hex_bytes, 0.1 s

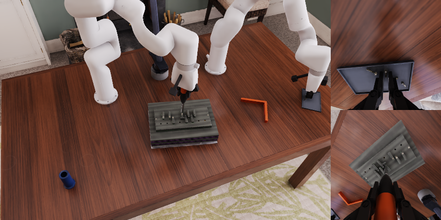R 83 846 799, 0 100 -1, -85 1 52, 30. L 778 1071 1004, 14 99 -7, 42 0 91, 10. Camera 1861, 0 77 64, 100 -1 0

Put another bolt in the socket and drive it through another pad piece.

800800800800800800FFF800800800800800800F19
